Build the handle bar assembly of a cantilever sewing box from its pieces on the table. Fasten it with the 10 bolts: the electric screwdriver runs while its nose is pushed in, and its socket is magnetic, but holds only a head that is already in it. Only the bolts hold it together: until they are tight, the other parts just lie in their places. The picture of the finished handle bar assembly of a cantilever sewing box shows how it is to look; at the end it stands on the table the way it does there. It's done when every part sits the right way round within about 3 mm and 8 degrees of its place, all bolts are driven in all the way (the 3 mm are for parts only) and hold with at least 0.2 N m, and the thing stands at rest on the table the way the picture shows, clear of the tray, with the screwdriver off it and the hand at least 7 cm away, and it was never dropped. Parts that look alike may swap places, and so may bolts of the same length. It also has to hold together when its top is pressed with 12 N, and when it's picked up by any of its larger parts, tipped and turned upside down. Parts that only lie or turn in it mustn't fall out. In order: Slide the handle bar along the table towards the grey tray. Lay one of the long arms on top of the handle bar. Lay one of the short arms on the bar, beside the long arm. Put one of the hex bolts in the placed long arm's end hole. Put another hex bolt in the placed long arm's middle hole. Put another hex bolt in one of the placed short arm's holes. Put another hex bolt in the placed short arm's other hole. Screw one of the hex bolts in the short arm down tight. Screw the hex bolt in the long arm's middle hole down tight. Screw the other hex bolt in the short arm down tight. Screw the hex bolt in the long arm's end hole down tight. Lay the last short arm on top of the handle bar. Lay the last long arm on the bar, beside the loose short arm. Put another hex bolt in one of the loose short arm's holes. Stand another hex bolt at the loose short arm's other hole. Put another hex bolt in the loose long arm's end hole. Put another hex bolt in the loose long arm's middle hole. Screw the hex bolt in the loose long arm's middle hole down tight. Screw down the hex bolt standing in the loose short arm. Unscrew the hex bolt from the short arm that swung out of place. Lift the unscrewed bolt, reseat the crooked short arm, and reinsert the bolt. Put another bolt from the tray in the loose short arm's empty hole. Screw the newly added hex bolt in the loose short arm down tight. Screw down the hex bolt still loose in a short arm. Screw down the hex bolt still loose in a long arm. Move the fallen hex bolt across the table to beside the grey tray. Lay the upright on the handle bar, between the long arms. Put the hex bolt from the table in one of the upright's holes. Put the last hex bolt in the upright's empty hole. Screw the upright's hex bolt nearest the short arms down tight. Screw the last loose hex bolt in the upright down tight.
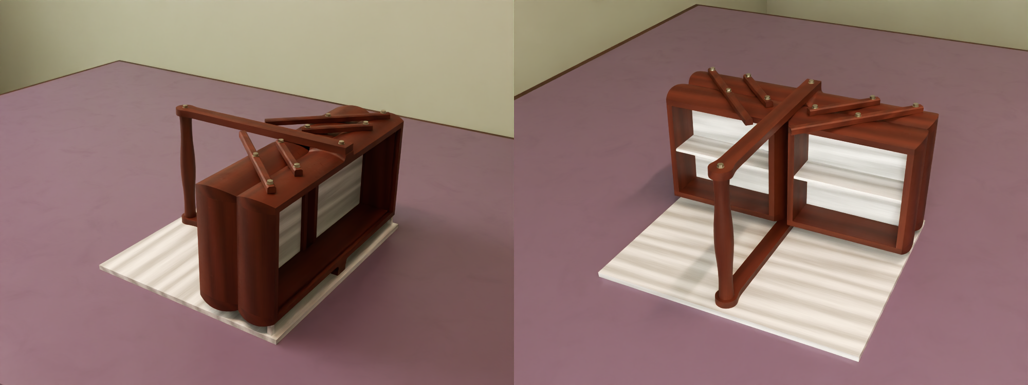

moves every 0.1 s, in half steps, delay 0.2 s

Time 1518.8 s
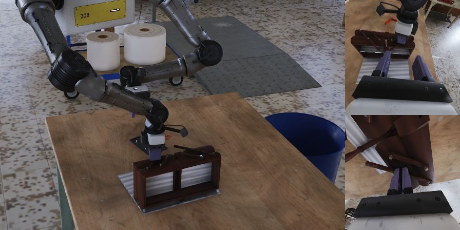C527 R493749648501600496523496403004e429657627 L480722687535537414407500463054e542687750

hold
hold
hold
hold
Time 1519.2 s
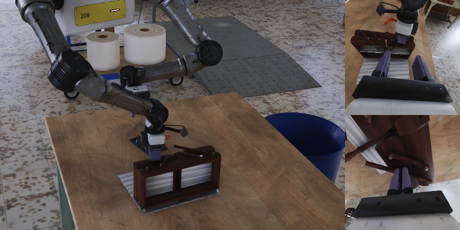C527 R493749648501600496523496403004e429657627 L480722687535537414407500463054e542687750

hold
hold
hold
hold
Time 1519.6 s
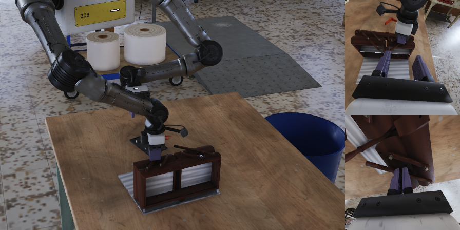C527 R493749648501600496523496403004e429657627 L480722687535537414407500463054e542687750

hold
hold
hold
hold
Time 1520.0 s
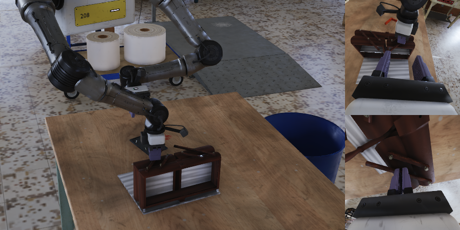C527 R493749648501600496523496403004e429657627 L480722687535537414407500463054e542687750

hold
hold
hold
hold
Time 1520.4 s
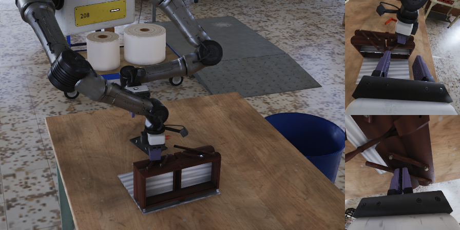C527 R493749648501600496523496403004e429657627 L480722687535537414407500463054e542687750

hold
hold
hold
hold
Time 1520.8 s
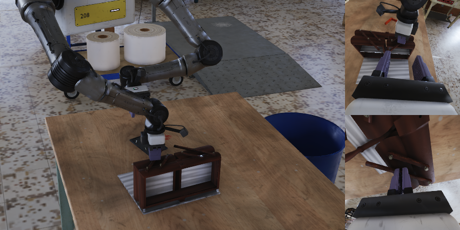C527 R493749648501600496523496403004e429657627 L480722687535537414407500463054e542687750

hold
hold
hold
hold
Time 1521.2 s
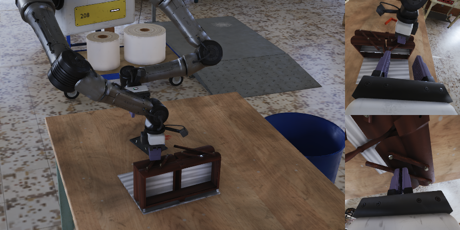C527 R493749648501600496523496403004e429657627 L480722687535537414407500463054e542687750

hold
hold
hold
hold
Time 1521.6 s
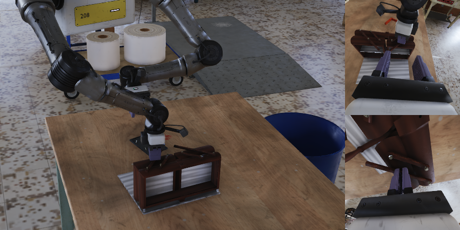C527 R493749648501600496523496403004e429657627 L480722687535537414407500463054e542687750

hold
hold
hold
hold
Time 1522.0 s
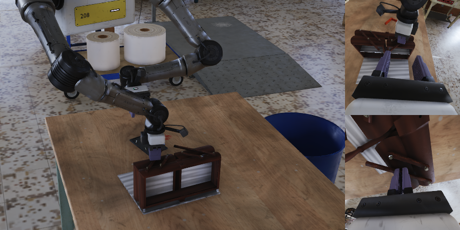C527 R493749648501600496523496403004e429657627 L480722687535537414407500463054e542687750

hold
hold
hold
hold
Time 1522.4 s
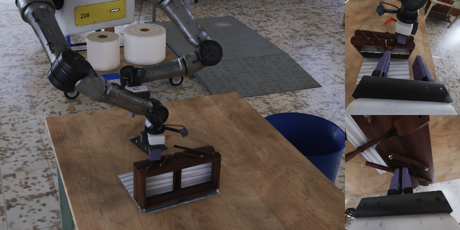C527 R493749648501600496523496403004e429657627 L480722687535537414407500463054e542687750

hold
hold
hold
hold
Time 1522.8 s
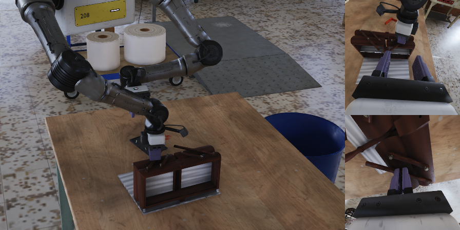C527 R493749648501600496523496403004e429657627 L480722687535537414407500463054e542687750

hold
hold
hold
hold
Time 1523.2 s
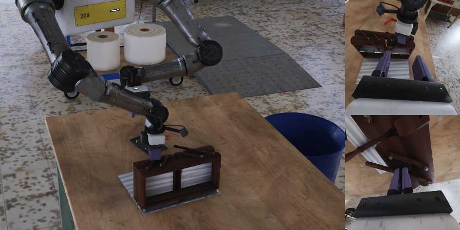C527 R493749648501600496523496403004e429657627 L480722687535537414407500463054e542687750

L500502497500498500500
R499504502 L498516475500486500500
R497508503 L497530449500472500500
R495512503 L495536437500468500500
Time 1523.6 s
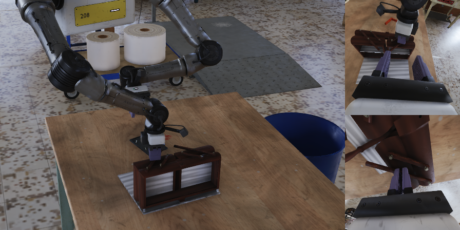C527 R493749648501600496523496403004e429657627 L480724685538537415409500459054e540689748

R493518505 L495536439500468500500
R492522506 L495532451500472500500
R490526505 L495526463502478501500
R489530506 L496518478502486501500
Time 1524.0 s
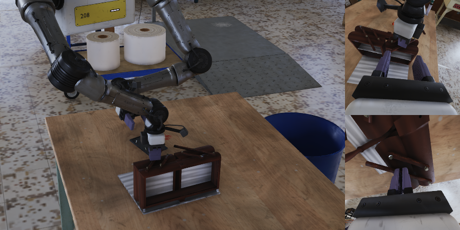C527 R493749648501600496523495403004e429657627 L479731671557537426421500439054e526696741

R486534507502504501500e500514506 L498510487500492500500
R486536507502520501500 L498504496500496500500
R485538508502540501500
R485538508502566501500
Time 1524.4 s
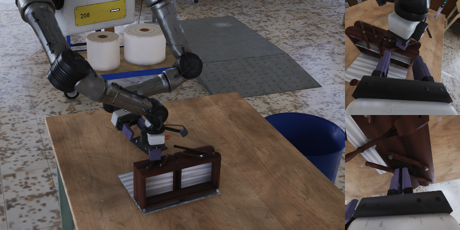C527 R493749648501600496517496402004e429656627 L479734667562537431426500433054e521698738

R486538507502586501500
R485538508500592503500
R485538508502586504500
R485538508503572503500e491530513
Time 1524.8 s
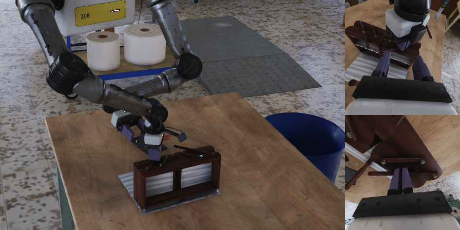C527 R492749648500600496470496405005e426660627 L478734667562537431426500433054e521698738

R485538508502558501500
R485538508500540503500
R485538508500524503500
R485538508500514503500
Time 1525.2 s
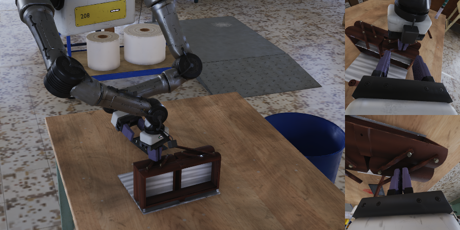C527 R492749649498600497430497429005e424662628 L479734667562537431426500433054e521697738

hold
hold
R485538508503500503500
hold
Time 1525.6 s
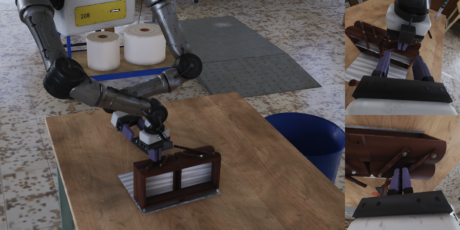C527 R492749649498600497424497435005e424663628 L479734667562537431426500433054e521697738

hold
hold
L502502501
R484540510 L507506495
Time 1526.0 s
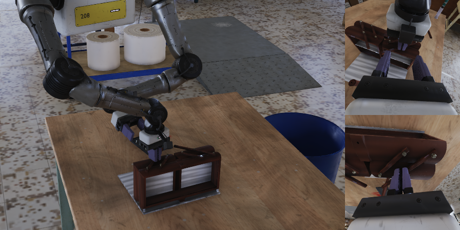C527 R492749649498600497424497435005e424663628 L478734667562537431426500433054e521697738

R482542508 L515510486
R482544508 L520514480
L523516477e510490485
R481544510 L521518476
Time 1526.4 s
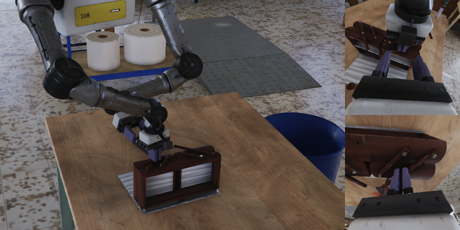C527 R492749649499600498424497435005e424663628 L482735663562537431426500433054e522697737

L520516475
L520516477
L519514482
L513512488
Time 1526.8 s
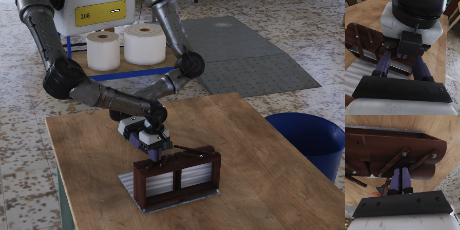C527 R492749649499600498424497435005e424663628 L487738658562537431426500433054e523695734

L507508492
L504506495
L501506498500500500460
L499506502500500500460
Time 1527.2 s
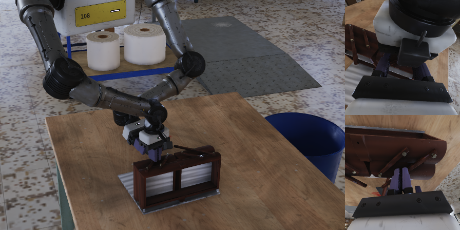C527 R492749649499600498424497435005e424663628 L490740654562537431426500433054e524694733

L497504503502500501460
L498502506502500501460
L498502506500500500461
hold
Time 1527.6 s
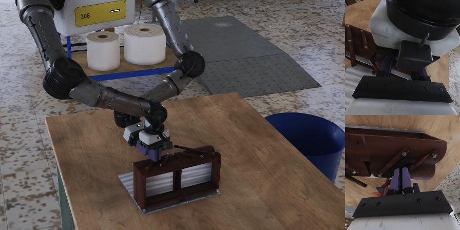C527 R492749649498600497424497435005e424663628 L490741653562537431426499433033e523694733

hold
hold
hold
hold
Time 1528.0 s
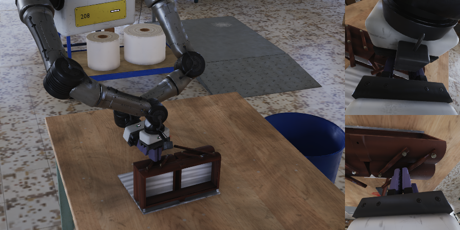C527 R492749649498600497424497435005e424663628 L491741653562537431426500433032e523694733

hold
hold
hold
hold
hold
